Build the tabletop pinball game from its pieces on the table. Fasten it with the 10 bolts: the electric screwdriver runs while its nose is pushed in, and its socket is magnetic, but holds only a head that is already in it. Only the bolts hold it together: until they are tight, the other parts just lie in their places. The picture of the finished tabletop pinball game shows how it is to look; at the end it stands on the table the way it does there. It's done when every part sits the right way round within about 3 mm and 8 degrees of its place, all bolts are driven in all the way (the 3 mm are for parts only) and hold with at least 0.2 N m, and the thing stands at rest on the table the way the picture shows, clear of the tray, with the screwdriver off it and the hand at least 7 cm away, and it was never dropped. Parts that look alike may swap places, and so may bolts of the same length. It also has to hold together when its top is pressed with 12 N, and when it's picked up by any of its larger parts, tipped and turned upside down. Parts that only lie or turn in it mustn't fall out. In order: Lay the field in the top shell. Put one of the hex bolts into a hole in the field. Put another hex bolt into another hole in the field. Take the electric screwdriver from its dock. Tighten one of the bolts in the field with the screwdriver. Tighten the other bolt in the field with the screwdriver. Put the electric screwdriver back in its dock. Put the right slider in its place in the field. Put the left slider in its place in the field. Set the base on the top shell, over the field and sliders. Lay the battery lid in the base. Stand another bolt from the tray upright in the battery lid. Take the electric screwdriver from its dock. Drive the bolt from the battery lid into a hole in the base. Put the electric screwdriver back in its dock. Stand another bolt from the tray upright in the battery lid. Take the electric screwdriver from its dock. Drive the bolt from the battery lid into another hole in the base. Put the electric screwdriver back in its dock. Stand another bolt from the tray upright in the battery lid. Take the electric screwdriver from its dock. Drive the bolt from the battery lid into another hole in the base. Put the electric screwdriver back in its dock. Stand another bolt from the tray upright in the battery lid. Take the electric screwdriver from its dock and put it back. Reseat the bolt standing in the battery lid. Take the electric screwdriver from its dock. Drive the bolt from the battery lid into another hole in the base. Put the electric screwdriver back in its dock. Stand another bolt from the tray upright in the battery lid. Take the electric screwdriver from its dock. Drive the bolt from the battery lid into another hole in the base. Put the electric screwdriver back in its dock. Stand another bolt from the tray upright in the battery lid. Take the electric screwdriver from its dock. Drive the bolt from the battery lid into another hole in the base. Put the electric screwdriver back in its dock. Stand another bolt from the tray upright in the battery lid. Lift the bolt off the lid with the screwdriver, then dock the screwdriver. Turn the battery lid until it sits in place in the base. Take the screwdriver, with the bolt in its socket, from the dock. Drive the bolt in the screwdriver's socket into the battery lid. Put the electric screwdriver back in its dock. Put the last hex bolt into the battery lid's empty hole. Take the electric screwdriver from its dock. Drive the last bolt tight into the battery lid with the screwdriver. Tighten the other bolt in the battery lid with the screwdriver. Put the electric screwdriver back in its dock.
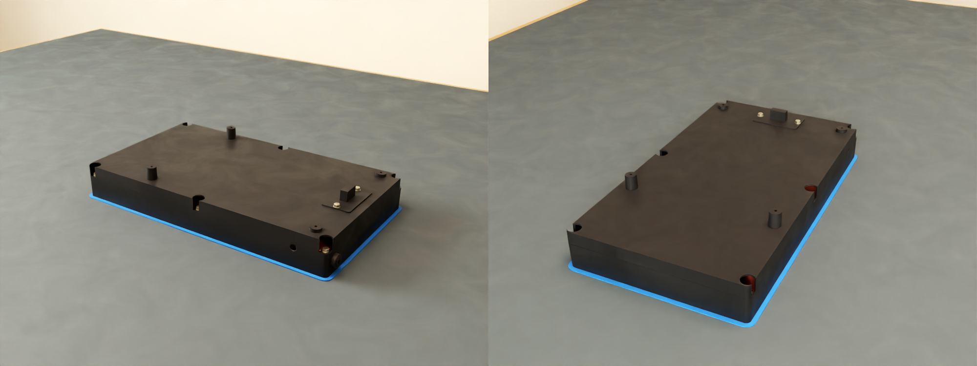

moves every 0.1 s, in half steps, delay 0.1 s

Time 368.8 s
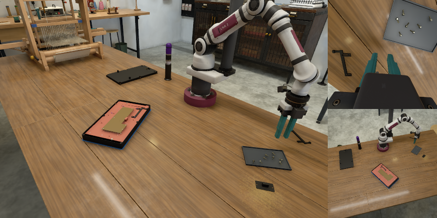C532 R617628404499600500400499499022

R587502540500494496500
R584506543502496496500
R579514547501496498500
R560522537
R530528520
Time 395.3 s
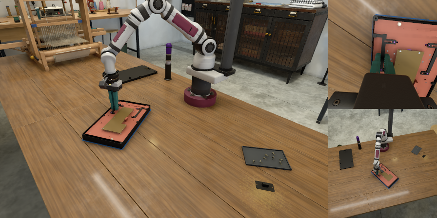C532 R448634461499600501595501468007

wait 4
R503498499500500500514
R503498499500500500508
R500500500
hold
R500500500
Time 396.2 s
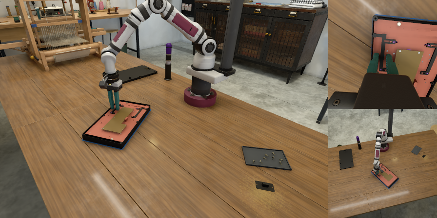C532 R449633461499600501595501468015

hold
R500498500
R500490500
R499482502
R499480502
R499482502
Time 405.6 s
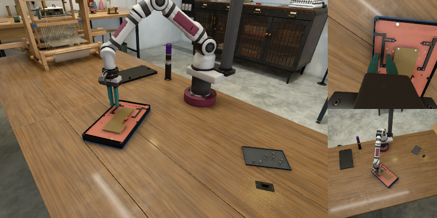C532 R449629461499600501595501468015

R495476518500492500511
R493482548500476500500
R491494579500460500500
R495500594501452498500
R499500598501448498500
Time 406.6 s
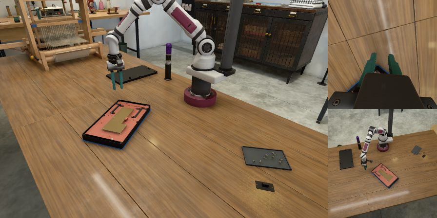C532 R446624501499600498592501540026

R504496601503448499500
R503496600502448501500
R502496598502446501500
R506496598503446499500
R513498597503448499500
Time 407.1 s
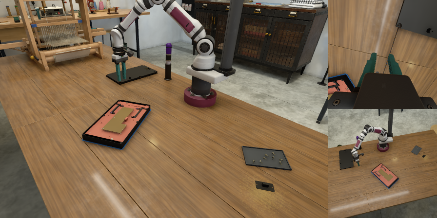C532 R447623529499600498561502579026

R518498597502448501500
R516498596502448501500
R516502591504450500500
R518506579504456500500
R511518548503472499500
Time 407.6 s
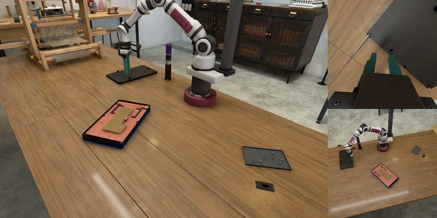C532 R451623554500600498518502598026

R502528519
R498520504
hold
R500502500
hold
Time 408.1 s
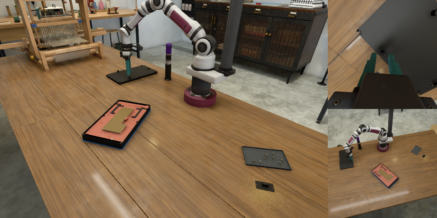C532 R452627558500600499509501600026

hold
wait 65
R502508501
R503522499
R503528499
R504528500
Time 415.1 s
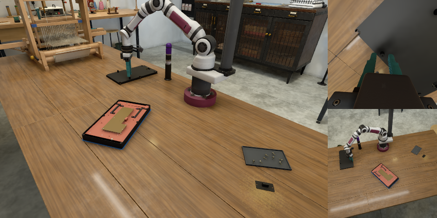C532 R453630558500600499509501600026

R502524501
R500516500
R500508500
hold
hold
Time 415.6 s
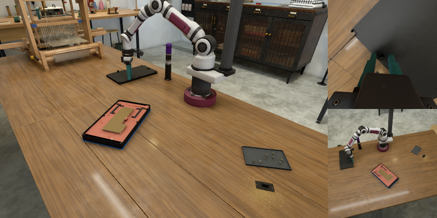C532 R453635559500600499510501600026

R500500500500500500474
hold
hold
hold
hold
hold
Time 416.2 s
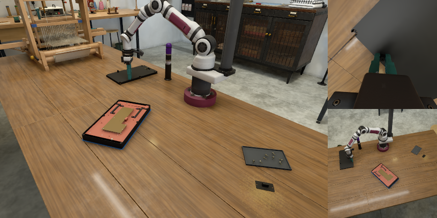C532 R453635559500600499510501600011

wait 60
R500488500
R499476502
R501470503
R501468503
R500478500
hold
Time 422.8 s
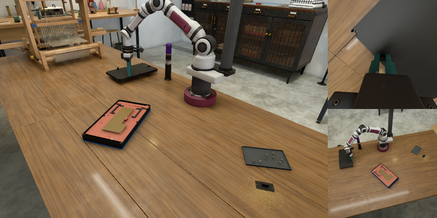C532 R453629559500600499510501600011

hold
hold
hold
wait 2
R500500500502500501500
hold
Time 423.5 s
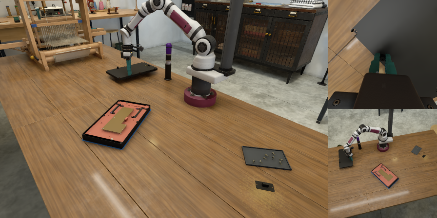C532 R453628559500600499510501600011

R500498500
hold
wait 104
R499498497500498500500
R495496484
R490494463500496500500
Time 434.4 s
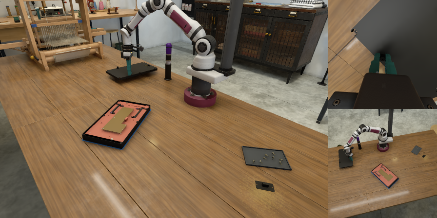C532 R453628558500600499509501600011

R484492440500492500500
R481490418500490500500
R480488404500488500500
R481488396500488500500
R485492393500488500500
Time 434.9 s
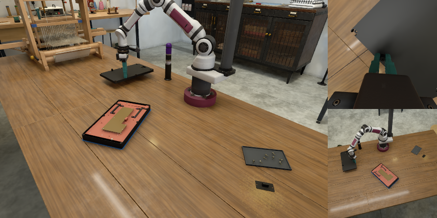C532 R449626541500600500502500600011

R490494392498488499500
R492494393498490499500
R493496395498490499500
R497496397498488499500
R502494395500488500500
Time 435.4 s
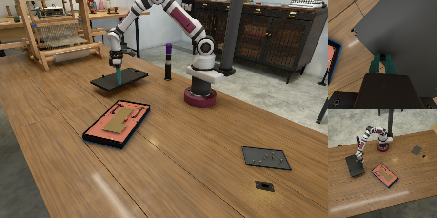C532 R445624512500600501491500600011

R505492395500488500500
R506492395498488499500
R507494398498488499500
R508496401498488499500
R510494402497488501500
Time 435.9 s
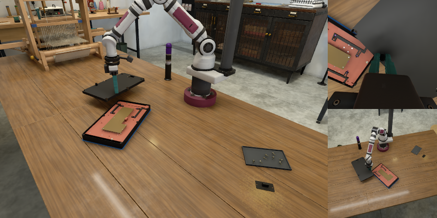C532 R446622483501600501480499598011

R515492400499488502500
R522492401500488500500
R526494401498488499500
R528496402498488499500
R531498401500488500500
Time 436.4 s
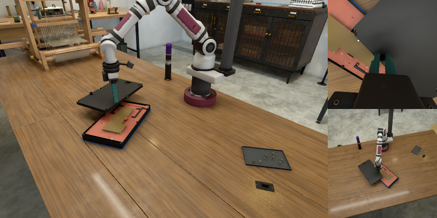C532 R451621456500600501469499595011

R533498400500488500500
R533498400498488499500
R534498403498488499500
R531498417497490501500
R521512446497492501500
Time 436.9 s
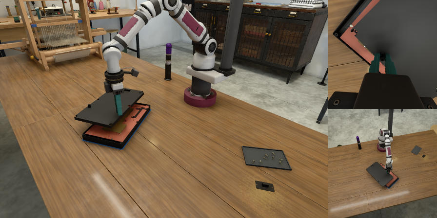C532 R460620430501600502458498591011

R509522473
R503516490
hold
hold
hold
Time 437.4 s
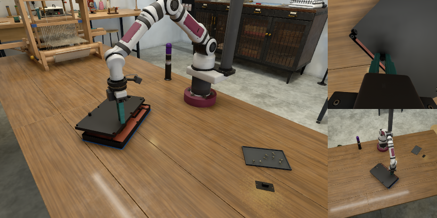C532 R463623422500600501455499589011

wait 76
R504500497
R514498494501500498500
R523498490502500496500
R525500486502502496500
R522504487500502496500
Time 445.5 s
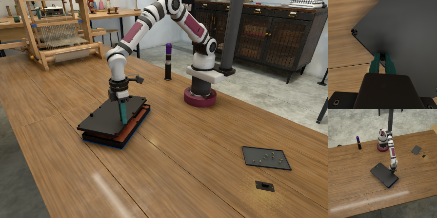C532 R466623421501600501455500589011

R515508492
R507510495
R502510496
R499508497
R500508500
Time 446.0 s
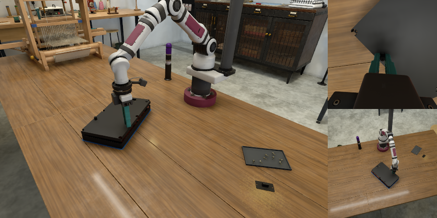C532 R469625418504600501456501590011

R500508500
R499508502
R499506502
R501506503
hold
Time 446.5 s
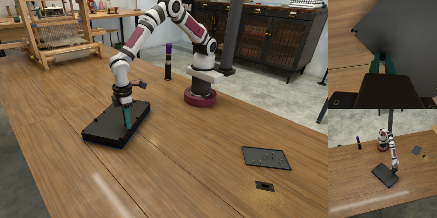C532 R469627418503600501456501590011

R501500503
R501500503
R501500503
R500500504
R500500504
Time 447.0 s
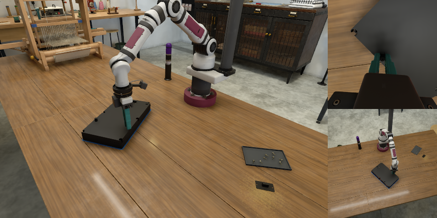C532 R469628419503600501456501590011

R500498504
R499500502
R497500501
R496500500
R495500502
